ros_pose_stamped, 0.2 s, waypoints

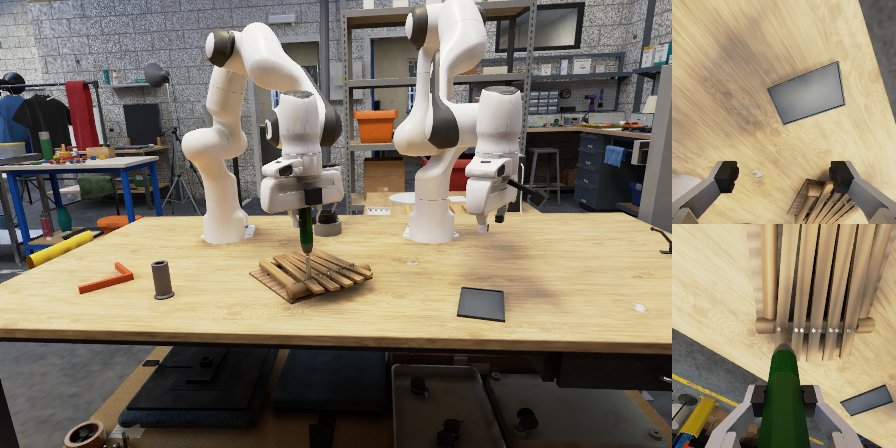R 528 21 188, 1 0 -100, -65 76 0, 29. L 520 440 180, -1 0 -100, 82 -57 0, 80. Camera 1460 198 436, -96 -11 -26, -10 99 -4
right_pose: {position: {x: 0.5280, y: 0.0206, z: 0.1883}, orientation: {x: -0.344, y: 0.939, z: 0.001, w: 0.004}}
right_gripper: {position: 0.0287}
left_pose: {position: {x: 0.5204, y: 0.4395, z: 0.1800}, orientation: {x: -0.887, y: -0.463, z: 0.004, w: 0.001}}
left_gripper: {position: 0.0800}

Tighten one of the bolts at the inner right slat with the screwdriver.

right_pose: {position: {x: 0.5271, y: 0.0200, z: 0.1842}, orientation: {x: -0.344, y: 0.939, z: 0.000, w: -0.002}}
right_gripper: {position: 0.0000}
